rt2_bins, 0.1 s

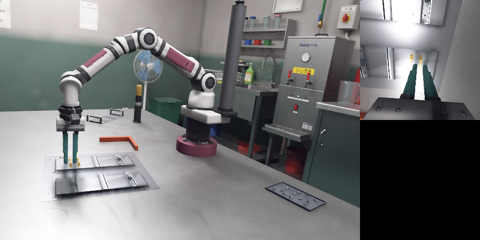R 505 -11 23, 0 0 -100, 98 -18 0, 14. Camera 711 862 376, -57 -79 -22, -82 56 10

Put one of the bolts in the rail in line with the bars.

0 128 128 130 128 128 128 210
